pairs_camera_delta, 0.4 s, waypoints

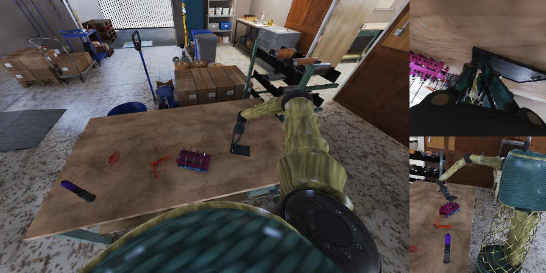R 230 59 1063, -30 95 -2, 94 30 -14, 10. Base. Head -27 47. Camera 1614, 0 -68 -73

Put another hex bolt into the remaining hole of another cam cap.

position x=+1 y=+0 z=+0 rotation rx=-0.7 ry=+2.3 rz=-2.1 | base forward=+0 left=+0 turn_left=+0.0
